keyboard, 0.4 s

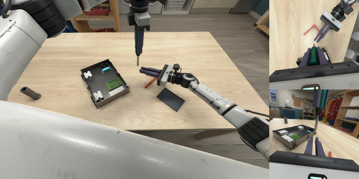R 48 458 438, -86 19 47, 48 0 88, 11. L 20 322 454, 1 100 0, 26 0 -97, 29. Base. Camera 569, 0 84 54, 100 0 0

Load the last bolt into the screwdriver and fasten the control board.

R> d3 f2 s4 k1 l1 L> a5 f3 s3 x29
